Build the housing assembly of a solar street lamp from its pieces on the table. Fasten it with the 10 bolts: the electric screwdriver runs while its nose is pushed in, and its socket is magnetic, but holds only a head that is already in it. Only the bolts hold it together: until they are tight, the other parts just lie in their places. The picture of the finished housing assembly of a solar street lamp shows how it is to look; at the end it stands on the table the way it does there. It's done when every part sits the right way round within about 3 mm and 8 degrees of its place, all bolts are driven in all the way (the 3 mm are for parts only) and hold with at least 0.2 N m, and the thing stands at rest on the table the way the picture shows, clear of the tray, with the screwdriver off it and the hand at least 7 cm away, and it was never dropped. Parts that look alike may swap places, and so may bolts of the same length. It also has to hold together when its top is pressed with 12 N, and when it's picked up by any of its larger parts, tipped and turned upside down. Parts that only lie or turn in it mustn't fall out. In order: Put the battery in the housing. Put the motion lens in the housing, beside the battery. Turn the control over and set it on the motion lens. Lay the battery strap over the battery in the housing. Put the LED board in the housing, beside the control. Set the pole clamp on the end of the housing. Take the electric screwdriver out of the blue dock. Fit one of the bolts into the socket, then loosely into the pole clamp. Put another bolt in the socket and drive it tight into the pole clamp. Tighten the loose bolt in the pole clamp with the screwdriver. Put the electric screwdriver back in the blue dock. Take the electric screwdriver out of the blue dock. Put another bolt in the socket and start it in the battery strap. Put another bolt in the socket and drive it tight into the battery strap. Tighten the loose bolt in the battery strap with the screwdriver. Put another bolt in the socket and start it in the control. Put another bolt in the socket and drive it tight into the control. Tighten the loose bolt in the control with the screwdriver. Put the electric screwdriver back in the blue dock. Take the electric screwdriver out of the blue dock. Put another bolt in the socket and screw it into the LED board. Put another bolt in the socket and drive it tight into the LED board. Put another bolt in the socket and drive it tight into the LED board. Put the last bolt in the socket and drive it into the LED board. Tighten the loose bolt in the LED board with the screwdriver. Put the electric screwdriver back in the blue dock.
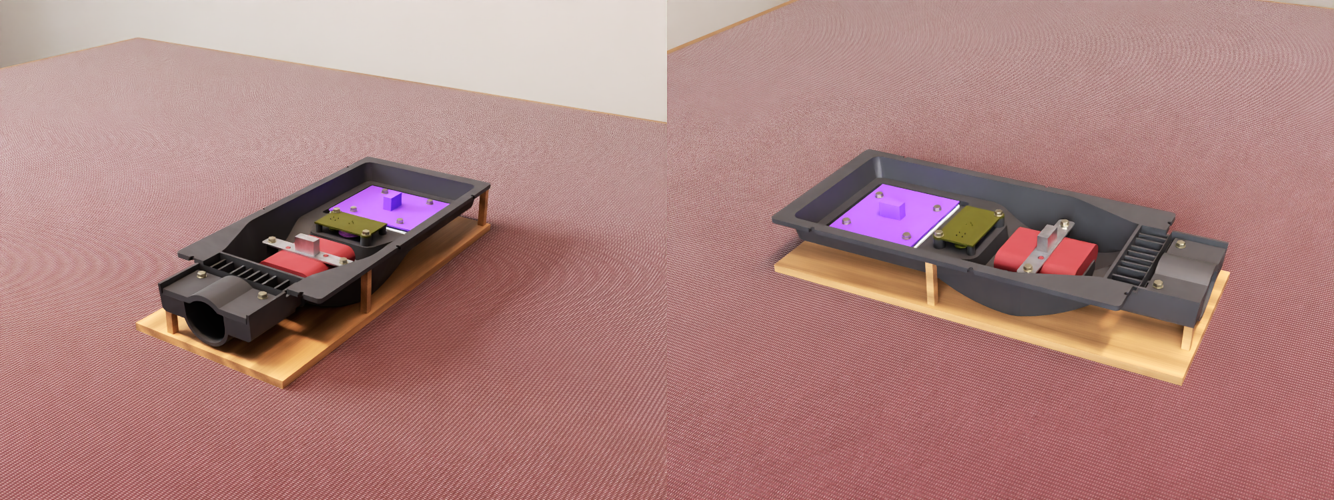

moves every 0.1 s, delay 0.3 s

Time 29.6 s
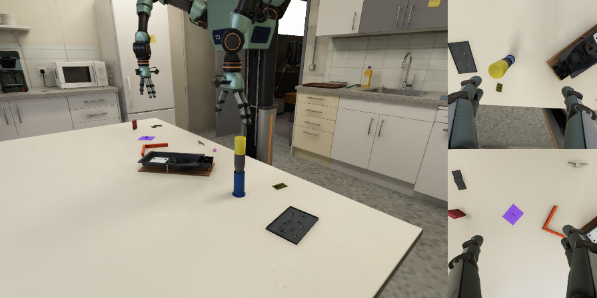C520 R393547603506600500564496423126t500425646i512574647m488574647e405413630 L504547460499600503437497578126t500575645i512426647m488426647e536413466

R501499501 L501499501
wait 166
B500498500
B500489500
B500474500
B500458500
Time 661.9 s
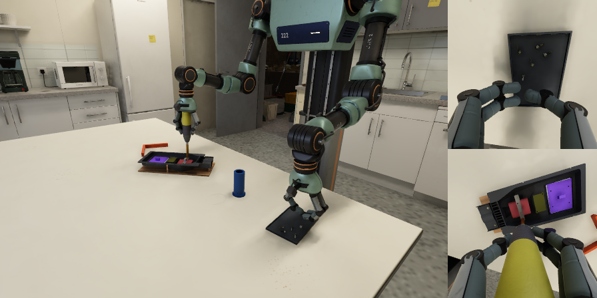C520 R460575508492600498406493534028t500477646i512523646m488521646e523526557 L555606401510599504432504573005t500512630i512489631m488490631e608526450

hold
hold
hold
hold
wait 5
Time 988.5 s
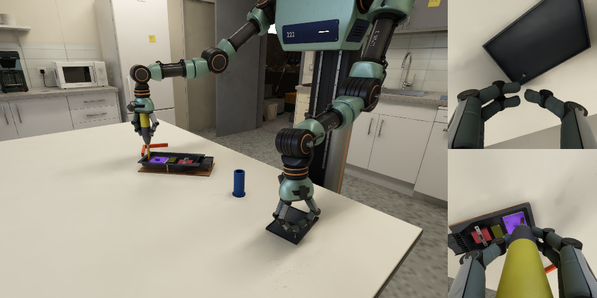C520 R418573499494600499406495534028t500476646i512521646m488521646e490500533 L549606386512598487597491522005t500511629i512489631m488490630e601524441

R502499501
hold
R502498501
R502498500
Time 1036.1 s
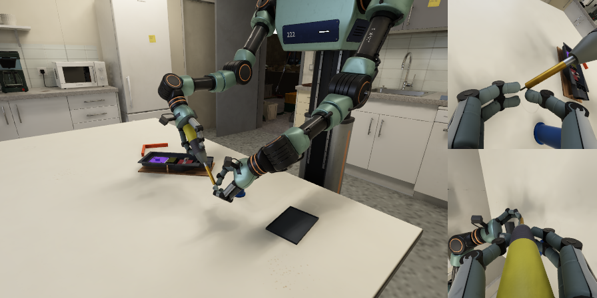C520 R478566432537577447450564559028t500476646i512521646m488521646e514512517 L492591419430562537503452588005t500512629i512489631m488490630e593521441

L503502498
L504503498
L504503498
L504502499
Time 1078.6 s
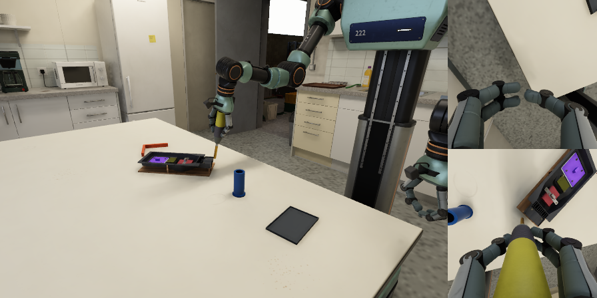C520 R495566478479596520439471573028t500475646i512521646m488521646e568514515 L617587376499600503483496598005t500512629i512489631m488490630e678527426

hold
hold
hold
hold
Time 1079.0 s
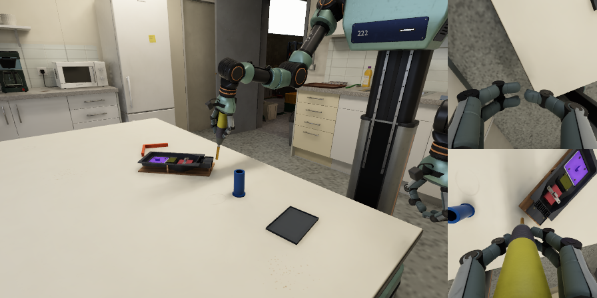C520 R495567478480596520438472574028t500475646i512521646m488521646e570514514 L617587376500600503483497598005t500512629i512489631m488490630e680527426

hold
hold
hold
hold
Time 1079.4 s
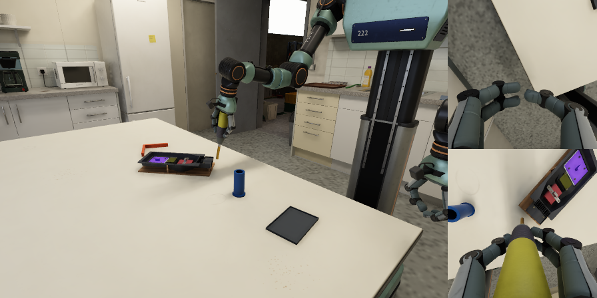C520 R496566478479596520438472574028t500475646i512521646m488521646e570514515 L618587376500600503483497598005t500512629i512489631m488490630e680527426

hold
R503497500500499500500
R504495497499496499500
R507494492499492497500
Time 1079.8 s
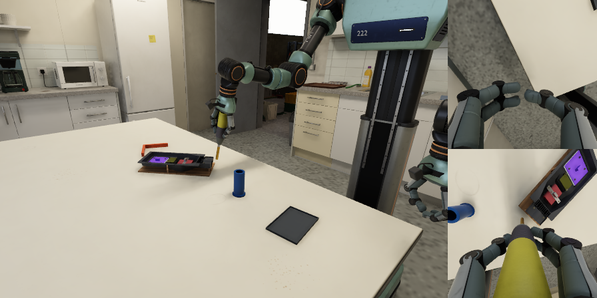C520 R496567478479596520438472574028t500475646i512521646m488521646e570514515 L617587376500600503483497598005t500512629i512489631m488490630e680527426

R510492488499488495500
R513491485498485494500
R514489484497483494500
R515489484497483494500
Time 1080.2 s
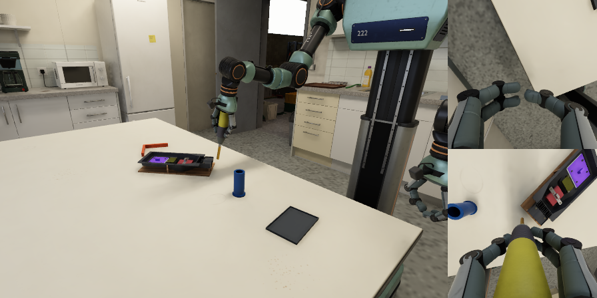C520 R497566476480596518434473570028t500475646i512521646m488521646e570514514 L618587376500600503483497598005t500512629i512489631m488490630e680527426

R515489483497483495500
R515490483497482495500
R514489483497482495500
R513489484497483495500
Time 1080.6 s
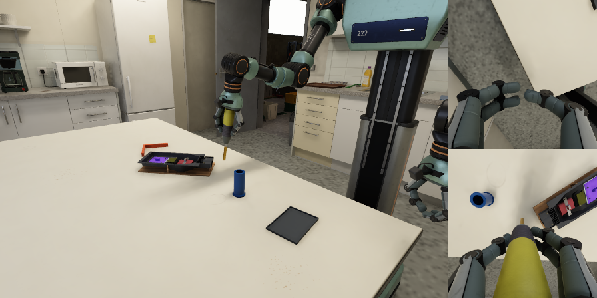C520 R503563469485598511418482554028t500475646i512521646m488521646e571514512 L618587376500600503483497598005t500512629i512489631m488490630e680527426

R513489483496483495500
R512489484496483496500
R512490485496485497500
R509492487497488498500
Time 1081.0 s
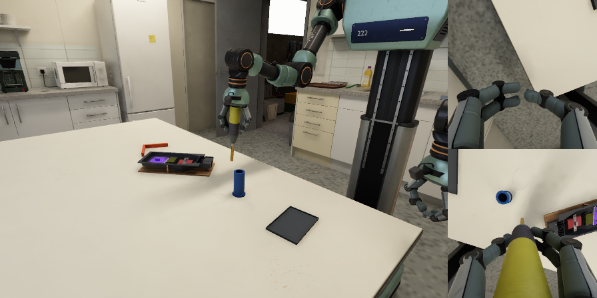C520 R509559461490599503406490532028t500475646i512521646m488521646e573513508 L618587376500600503483497598005t500512629i512489631m488490630e680527426

R505496488498493498500
R502498489499497499500
R501500494
hold
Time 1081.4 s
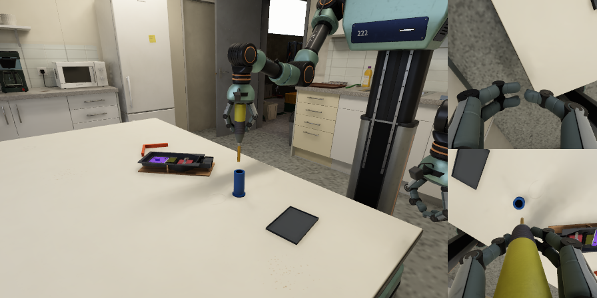C520 R513556455495600497401495512028t500475646i512521646m488521646e574513505 L618587376500600503483497598005t500512629i512489631m488490630e680527426

hold
hold
hold
hold
